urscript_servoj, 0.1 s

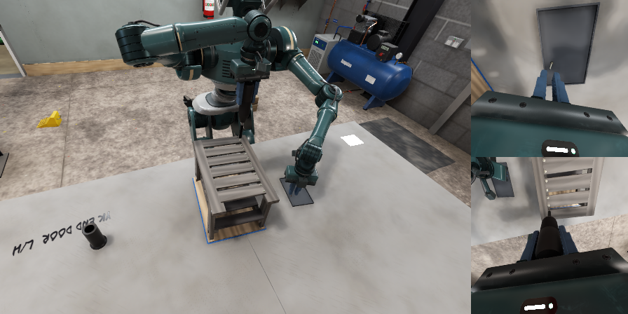R joints 116 35 -85 111 -63 100 -100, 358 -106 380, 0 0 -100, 0 -100 0, 37. L joints 73 15 -93 65 -102 77 -157, 536 73 42, 0 1 -100, 49 87 1, 12. Torso joints 396. Base. Camera 914 -435 735, -63 36 -69, 41 90 10
servoj([2.0207, 0.6119, -1.4844, 1.9459, -1.0964, 1.7462, -1.7479]) # right
rq_move(170) # right
servoj([1.2773, 0.2650, -1.6161, 1.1415, -1.7784, 1.3464, -2.7434]) # left
rq_move(227) # left
set_torso([0.396])
set_base([0.000, 0.000, 0.0000])

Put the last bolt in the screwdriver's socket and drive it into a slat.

servoj([2.0222, 0.6119, -1.4826, 1.9444, -1.0938, 1.7480, -1.7482]) # right
rq_move(254) # right
servoj([1.2616, 0.2506, -1.6244, 1.1143, -1.7918, 1.3233, -2.7504]) # left
set_base([0.000, 0.000, -0.0001])
